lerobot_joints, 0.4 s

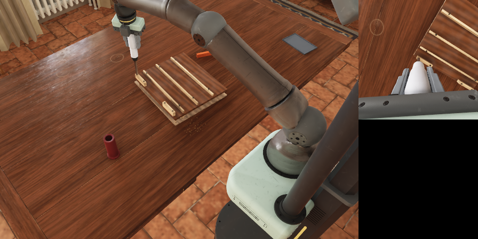R joints -14 55 -12 45 3 78 67, 738 88 224, 7 -11 -99, -87 -50 -1, 34. Torso joints 488. Base. Camera -118 625 963, 47 -43 -77, -68 -74 0
{"j1.pos": -13.8, "j2.pos": 55.1, "j3.pos": -11.6, "j4.pos": 44.9, "j5.pos": 2.7, "j6.pos": 77.7, "j7.pos": 67.1, "grip.pos": 31, "t1.pos": 488.3, "forward.pos": 0.0, "left.pos": 0.0, "turn_left.pos": 0.0}

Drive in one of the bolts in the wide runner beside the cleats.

{"j1.pos": -13.8, "j2.pos": 55.4, "j3.pos": -11.5, "j4.pos": 45.4, "j5.pos": 2.8, "j6.pos": 77.0, "j7.pos": 67.1, "grip.pos": 22, "t1.pos": 487.9, "forward.pos": 0.0, "left.pos": 0.0, "turn_left.pos": 0.0}
